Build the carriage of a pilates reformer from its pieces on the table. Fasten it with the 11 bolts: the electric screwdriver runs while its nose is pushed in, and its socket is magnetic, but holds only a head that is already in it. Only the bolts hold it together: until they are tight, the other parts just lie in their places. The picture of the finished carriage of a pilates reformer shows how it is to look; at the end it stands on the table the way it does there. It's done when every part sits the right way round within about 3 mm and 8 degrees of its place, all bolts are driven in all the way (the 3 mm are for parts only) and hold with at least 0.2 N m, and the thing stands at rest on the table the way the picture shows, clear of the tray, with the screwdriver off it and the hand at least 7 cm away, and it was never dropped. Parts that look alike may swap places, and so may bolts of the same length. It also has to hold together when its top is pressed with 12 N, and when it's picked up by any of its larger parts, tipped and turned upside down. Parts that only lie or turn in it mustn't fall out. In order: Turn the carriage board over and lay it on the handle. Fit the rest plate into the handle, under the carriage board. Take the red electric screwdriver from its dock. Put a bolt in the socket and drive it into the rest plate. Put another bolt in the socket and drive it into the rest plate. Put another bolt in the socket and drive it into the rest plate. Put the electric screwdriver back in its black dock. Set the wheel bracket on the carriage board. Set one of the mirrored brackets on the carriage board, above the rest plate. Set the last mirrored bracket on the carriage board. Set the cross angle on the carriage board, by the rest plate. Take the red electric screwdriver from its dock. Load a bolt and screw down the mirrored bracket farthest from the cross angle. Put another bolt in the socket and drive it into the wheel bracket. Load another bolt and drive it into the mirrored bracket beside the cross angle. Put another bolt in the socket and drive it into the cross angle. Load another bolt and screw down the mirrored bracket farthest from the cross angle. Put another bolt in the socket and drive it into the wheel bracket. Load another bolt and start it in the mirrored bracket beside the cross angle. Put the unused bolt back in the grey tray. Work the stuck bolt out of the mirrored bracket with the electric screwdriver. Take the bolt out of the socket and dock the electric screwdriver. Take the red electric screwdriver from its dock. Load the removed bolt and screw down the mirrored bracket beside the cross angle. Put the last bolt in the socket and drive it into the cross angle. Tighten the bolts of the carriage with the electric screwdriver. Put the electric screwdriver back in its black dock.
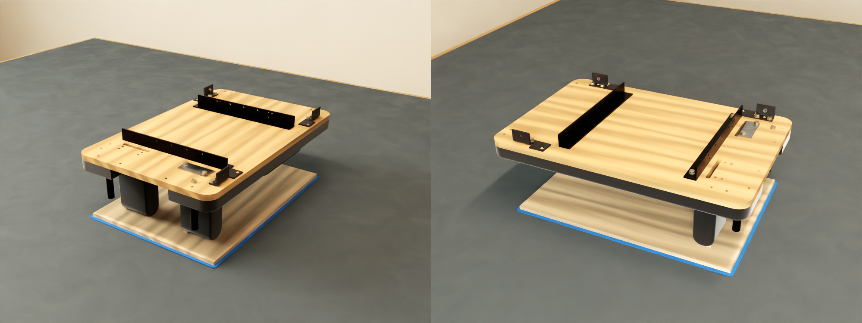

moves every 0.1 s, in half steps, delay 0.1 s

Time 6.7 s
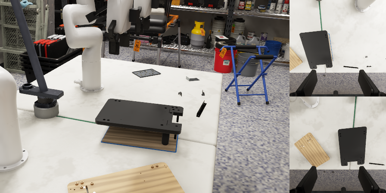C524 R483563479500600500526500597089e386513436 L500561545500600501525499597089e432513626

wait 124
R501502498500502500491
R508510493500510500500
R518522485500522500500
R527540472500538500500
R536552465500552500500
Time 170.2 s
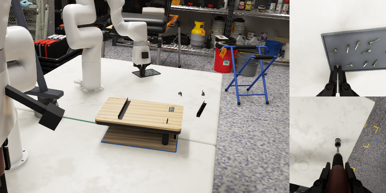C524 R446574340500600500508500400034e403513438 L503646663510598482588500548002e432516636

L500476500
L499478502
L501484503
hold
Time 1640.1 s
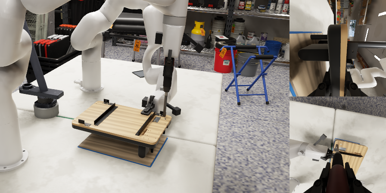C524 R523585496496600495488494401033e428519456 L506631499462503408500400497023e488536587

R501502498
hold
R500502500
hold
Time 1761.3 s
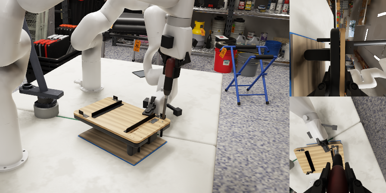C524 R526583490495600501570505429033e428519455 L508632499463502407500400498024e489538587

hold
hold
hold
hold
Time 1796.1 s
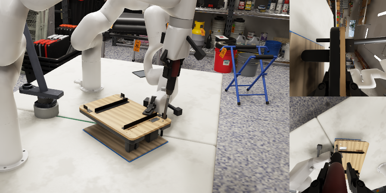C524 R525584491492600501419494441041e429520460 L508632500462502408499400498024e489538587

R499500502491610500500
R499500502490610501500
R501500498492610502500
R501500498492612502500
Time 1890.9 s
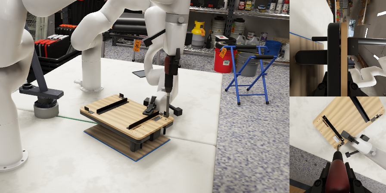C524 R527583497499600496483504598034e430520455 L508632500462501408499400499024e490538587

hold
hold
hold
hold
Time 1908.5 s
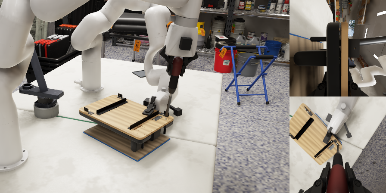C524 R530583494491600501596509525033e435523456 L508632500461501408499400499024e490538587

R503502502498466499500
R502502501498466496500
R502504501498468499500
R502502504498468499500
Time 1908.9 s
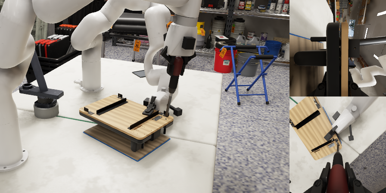C524 R530583495491600499589508545034e436524456 L508632500461501408499400499025e490538587

R502504504498466499500
R501502503498466499500
R498502503499466497500
R499502502498466499500
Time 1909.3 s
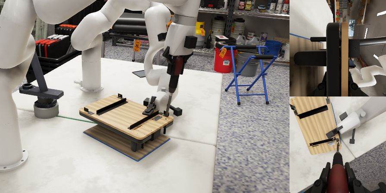C524 R530583496492600498575508565033e437524456 L508632500461501408499400499024e490538587

R498502503498466499500
R498504503497466498500
R498502503498468499500
R499502502498468499500
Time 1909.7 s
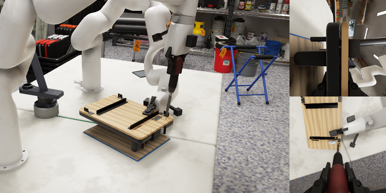C524 R530583497493600496557507582033e436524456 L508632500461501408499400499024e490538587

R499502502497466501500
R496504502498466499500
R496504502498468499500
R496502502497468501500
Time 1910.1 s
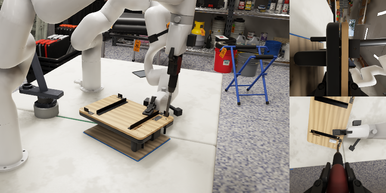C524 R529583498496600494533507594033e435523456 L508632500461501408499400499024e490538587

R496502502497466501500
R495502501497466501500
R494502499498468499500
R496504500500468500500
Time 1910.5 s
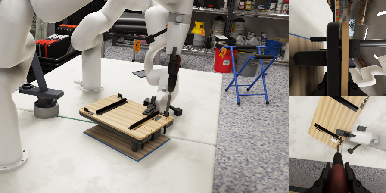C524 R528583499497600493512507599033e434522456 L508632500461501408500400499024e490538587

R496500500498466499500
R497504501497466501500
R497502501498466499500
R497504498500468500500
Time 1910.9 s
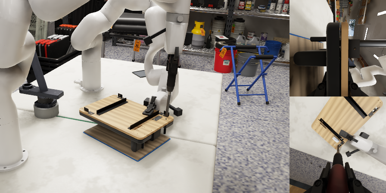C524 R527583499499600493484507598033e433522455 L508632500461501408499400499024e490538587

R497502498500474500500
R497504501498486499500
hold
hold
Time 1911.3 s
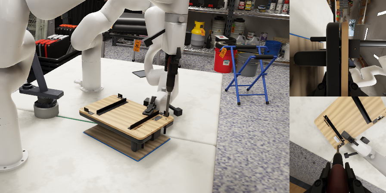C524 R526583499499600492475507597033e432521455 L508632500461502408499400498024e490538587

hold
hold
hold
hold
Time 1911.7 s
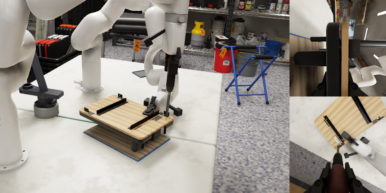C524 R526583499499600492475507596033e432521455 L508632500461501408500400499024e490538587

hold
R501502498498500499500
hold
hold
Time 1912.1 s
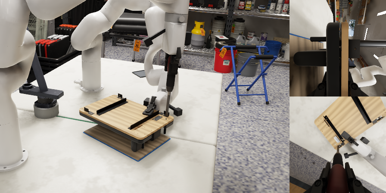C524 R526583499499600492474507596033e432521455 L508632500461501408499400499024e490538587

hold
hold
hold
hold
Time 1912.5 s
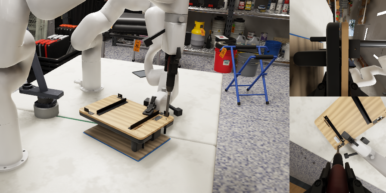C524 R526583499499600492475507596033e432521455 L508632500461501408499400499024e490538587

hold
hold
R502504497
hold
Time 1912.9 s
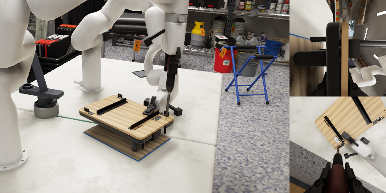C524 R526583499499600492474507596033e432521455 L508632500461501408499400499025e490538587

hold
hold
hold
hold
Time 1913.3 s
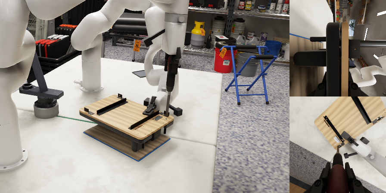C524 R526583499499600492474507596033e432521455 L508632500461501408499400499024e490538587

hold
hold
hold
hold
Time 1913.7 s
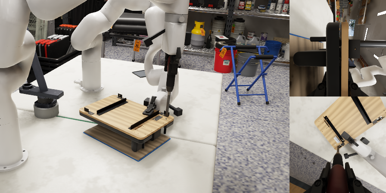C524 R526583499498600492474507596033e432521455 L508632500461502408500400498024e490538587

hold
hold
hold
hold
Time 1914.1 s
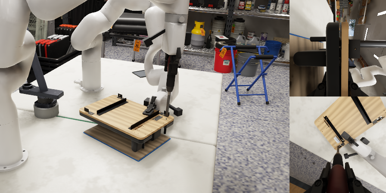C524 R526583499499600493475507596033e432521455 L508632500461501408499400499024e490538587

hold
hold
R503502499497500498514
R501504498498500499507
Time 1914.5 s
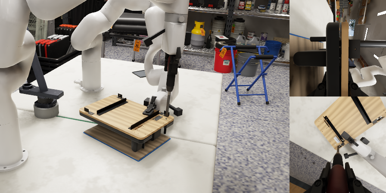C524 R526583499499600492474508596033e432521455 L508632500461501408499400499025e490538587

R502502497
hold
R500496504499500497500
hold
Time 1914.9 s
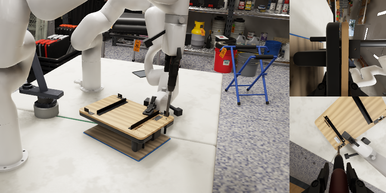C524 R526584499499600492475508596041e432521455 L508632500461501408499400499024e490538587

R502502501501518498500
R502504501501562498500
R502504501500598496500
R502504504498614492500
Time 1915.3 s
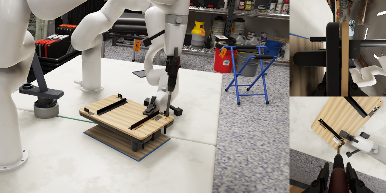C524 R527584499498600492524508597041e432521456 L508632500461501408500400499024e490538587

R503504502496616491500
R503504502496618491500
R503502499496616491500
R500500500497616489500
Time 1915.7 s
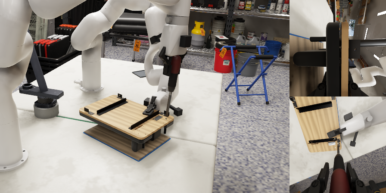C524 R528585499498600492584507554041e432521458 L508632500461501408500400499024e490538587

R500498500499614490500
R500500500499614490500
R500500500496616491500
R497500501496616491500
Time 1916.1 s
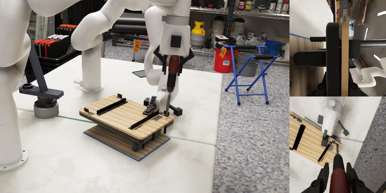C524 R527585498498600492596500471041e431521459 L508632500461502408499400498024e490538587

R498500499498614492500
R498500499498614492500
R498500503496616491500
R498500503496616491500
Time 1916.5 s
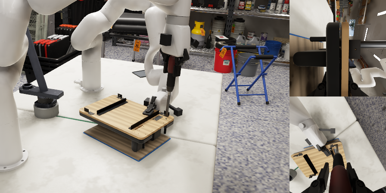C524 R526585498497600492532493406041e431521461 L508632500461502408500400499024e490538587

R500500500498616492500
R505500499499616495500
R508500498499600497460
R506500497499556497500
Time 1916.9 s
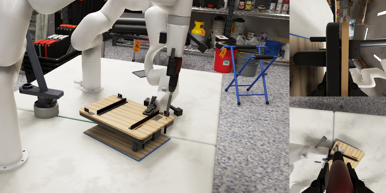C524 R527585498495600494464492407040e432522463 L508632500461502408499400499025e490538587

R502500497501518498500
hold
hold
hold
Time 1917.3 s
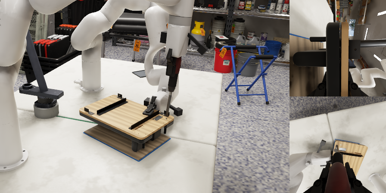C524 R527585498494600494456493410034e432522463 L508632500461502408499400499024e490538587

hold
hold
R502500501498494499500
R501502503498480499500
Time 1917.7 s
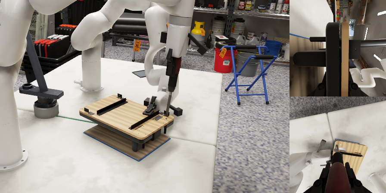C524 R527585498493600495458492410034e432522463 L508632500461501408499400499024e490538587

R498502503498470496500
R498500503499466497500
R498500503498464499500
R498502503498464499500
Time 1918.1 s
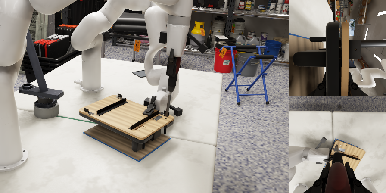C524 R526585499495600492480491402034e432522463 L508632500461501408500400499024e490538587

R498502503499464497500
R497500501501464498500
R497500501501464498500
R496500502499464497500
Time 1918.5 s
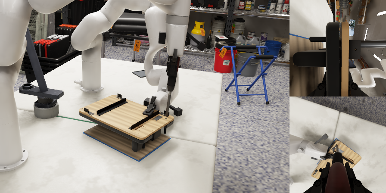C524 R526585499497600491506491401034e430521462 L508632500461501408499400499024e490538587

R496500502501464498500
R497500501501466498500
R496500502501466498500
R495500501501464498500
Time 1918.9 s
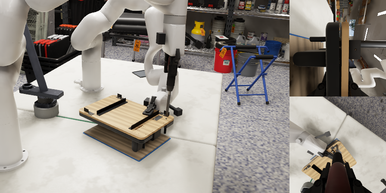C524 R525585499500599490535490407033e428520461 L508632500461502408499400499024e490538587

R496500500503464499500
R497500498503466499500
R496500500500464500500
R496500500501464498500
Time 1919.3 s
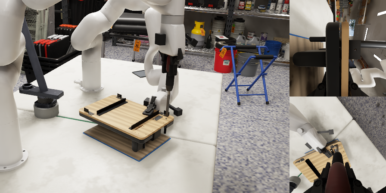C524 R524585498503600491555491417033e426518460 L508632500461501408499400499024e490538587

R496500500501464498500
R496500500500466500500
R497500498502466501500
R498500496502466501500
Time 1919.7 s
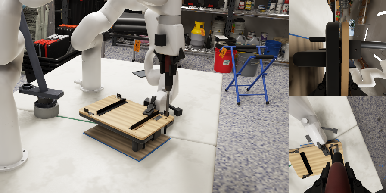C524 R524585498506600492576491436033e423517459 L508632500461501408499400499024e490538587

R497500498502466501500
R494500499500464500500
R496500500500464500500
R498500496503466502500
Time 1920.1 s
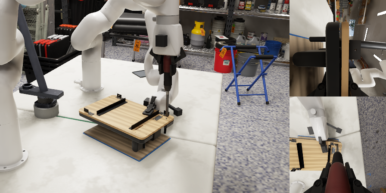C524 R523585497508599493589490456033e421516458 L508632500461501408499400499024e490538587

R498500496503466502500
R497500498502466501500
R497498498502464501500
R497498494502464501500
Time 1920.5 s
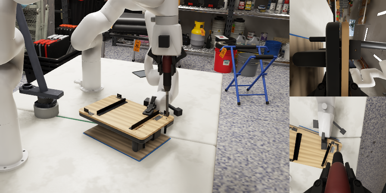C524 R523584496509599495597490480033e419515458 L508632500461501408499400499025e490538587

R498498496502470501500
R498498499501484503500
hold
hold
